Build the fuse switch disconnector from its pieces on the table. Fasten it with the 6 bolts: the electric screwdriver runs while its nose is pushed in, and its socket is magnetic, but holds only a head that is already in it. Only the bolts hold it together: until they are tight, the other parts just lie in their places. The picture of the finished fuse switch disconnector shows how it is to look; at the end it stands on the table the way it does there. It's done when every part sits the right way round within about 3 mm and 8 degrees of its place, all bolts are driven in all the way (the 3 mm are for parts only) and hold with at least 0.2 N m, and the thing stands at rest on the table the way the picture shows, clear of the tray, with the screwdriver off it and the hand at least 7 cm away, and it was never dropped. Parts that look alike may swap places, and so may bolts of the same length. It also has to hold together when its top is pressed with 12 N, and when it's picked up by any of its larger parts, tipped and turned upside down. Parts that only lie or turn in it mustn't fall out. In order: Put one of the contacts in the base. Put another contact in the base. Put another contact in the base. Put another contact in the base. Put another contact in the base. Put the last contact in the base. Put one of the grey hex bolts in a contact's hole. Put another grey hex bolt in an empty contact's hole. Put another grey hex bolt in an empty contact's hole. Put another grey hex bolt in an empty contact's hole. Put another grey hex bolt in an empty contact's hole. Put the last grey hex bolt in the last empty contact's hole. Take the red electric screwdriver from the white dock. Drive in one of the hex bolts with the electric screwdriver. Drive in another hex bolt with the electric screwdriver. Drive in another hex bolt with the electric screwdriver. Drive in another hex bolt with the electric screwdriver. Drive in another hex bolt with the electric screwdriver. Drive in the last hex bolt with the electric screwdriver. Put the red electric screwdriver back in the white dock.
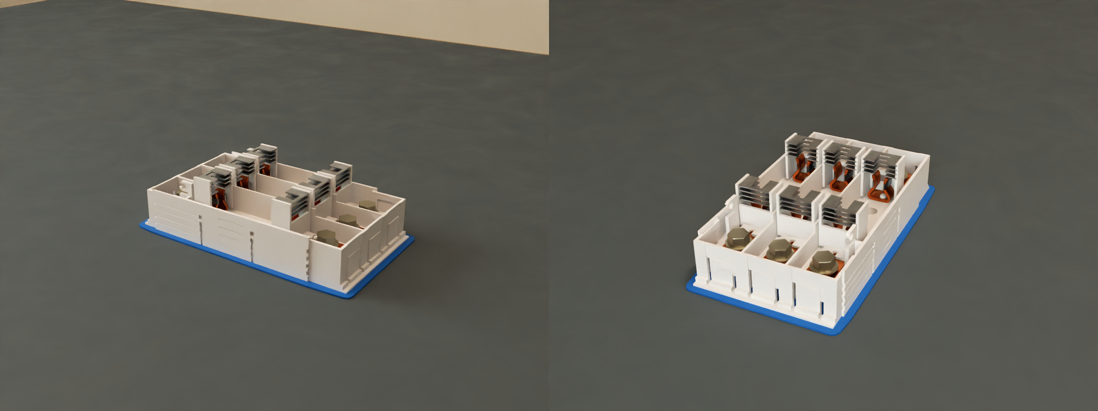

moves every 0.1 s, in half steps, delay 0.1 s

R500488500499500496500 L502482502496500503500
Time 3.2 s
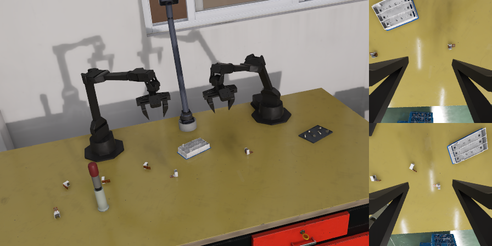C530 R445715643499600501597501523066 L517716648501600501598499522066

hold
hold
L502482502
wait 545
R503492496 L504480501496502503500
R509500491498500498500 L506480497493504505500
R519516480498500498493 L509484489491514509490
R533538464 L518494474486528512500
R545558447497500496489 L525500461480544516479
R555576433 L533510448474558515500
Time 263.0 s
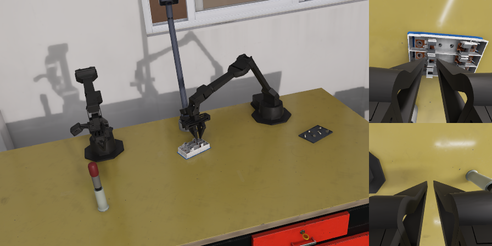C530 R384733614498600500529500404009 L487762671496600497420495441017

L588470413504448497500
L607490405507440493500
L615496406507436491500
L620500415507436491500
L623504425508436489500
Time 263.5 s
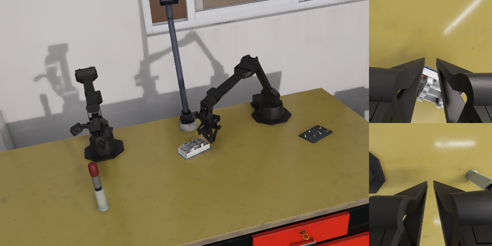C530 R384733614498600500529500404009 L505761654502600501448502415017

L628508434508436489500
L633508439509434489500
L637508443509434489500
L638508448510434487500
L639508456510432487500
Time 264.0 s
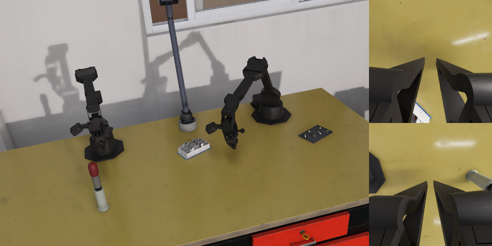C530 R384733614498600500529500404009 L531763641508599510492510401017

L642508466512432487500
L643508474512432487500
L645506483512430487500
L646504491512430487500
L647504499512430487500
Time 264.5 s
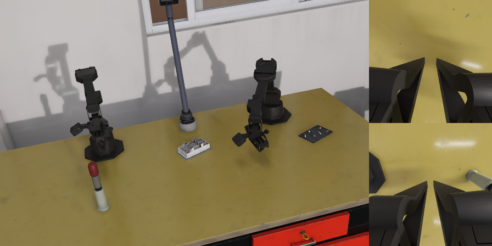C530 R384733614498600500529500404009 L560766634509597522542517411017

L646502507514428486500
L645502515516428486500
L644502525516426486504
L643504533516426486500
L640504541516426486497
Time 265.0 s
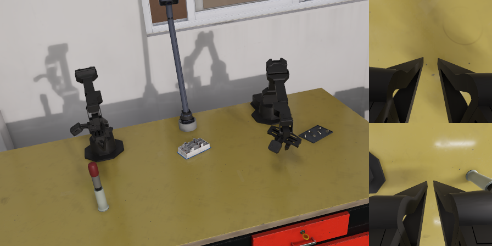C530 R384733614498600500529500404009 L590767637503594535582518445021

L637504550518426486500
L633502560520424486500
L628500567522424487500
L623500575522422487500
L619498580524422487500
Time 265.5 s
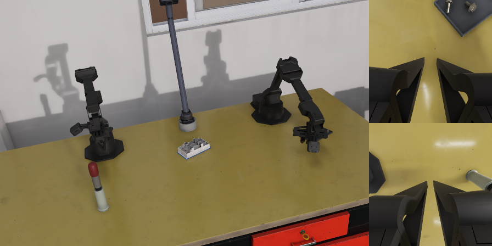C530 R384733614498600500529500404009 L617769647491588546599512498018

L610498583524424489500
L598496583523430491500
L575496572519444492500
L550496551515462496500
L524496529508478497500
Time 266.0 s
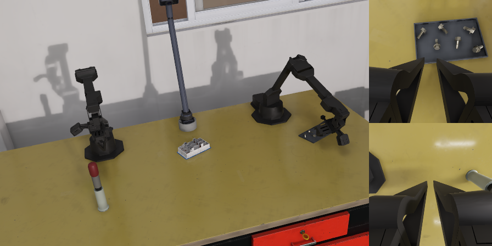C530 R384733614498600500529500404009 L638769663473582550588500547018

L508496513
hold
hold
hold
hold
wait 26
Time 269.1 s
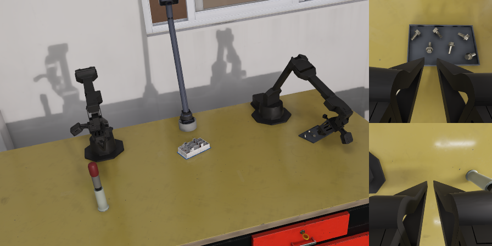C530 R384733614498600500529500404009 L640770665471581551585498552018

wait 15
L500490498496500497500
L498490500
L493498507494502497500
L488504515
L484508518
L484508518
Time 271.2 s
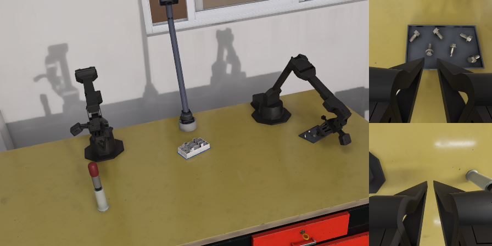C530 R384733614498600500529500404009 L639772668470581551585498552018

L486510514495502495500
L491510509496502497500
L496506503
L500502498
L500502498
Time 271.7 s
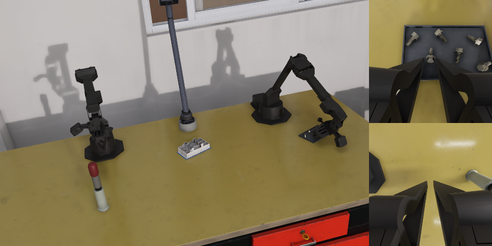C530 R384733614498600500529500404009 L636777671471581551586498551018

L500502498498502498500
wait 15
L500502498498502498482
hold
hold
hold
hold
hold
hold
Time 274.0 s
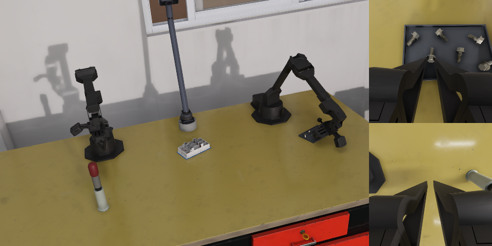C530 R384733614498600500529500404009 L636777670472581551586498550011

hold
L504496497
L507484493496498497500
L509472491494498497500
L509460491
L509448491
L507440491
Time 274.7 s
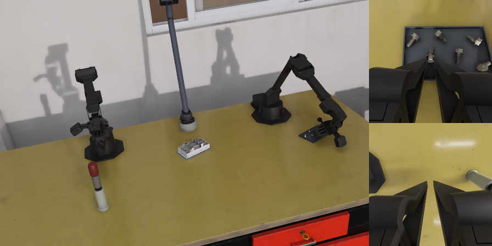C530 R384733614498600500529500404009 L636776671471580552586498551010

L508442489
L508450489
L508460489
hold
hold
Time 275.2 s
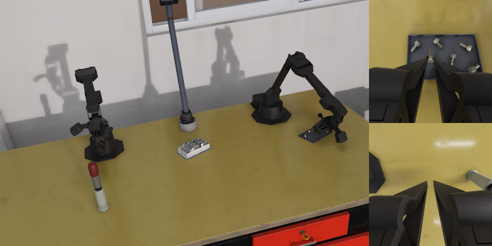C530 R384733614498600500529500404009 L636770671471580552586498551010

hold
hold
hold
hold
hold
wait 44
